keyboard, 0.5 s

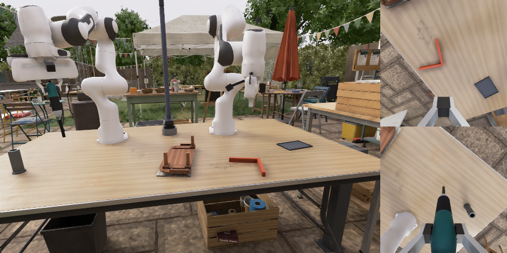R -527 33 765, 10 99 -5, -74 4 -67, 31. L 252 120 827, 0 100 -1, 37 1 93, 0. Camera 380, -1 25 97, 100 3 0

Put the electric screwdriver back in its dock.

R> a107 f2 w6 i2 e28 j2 x9
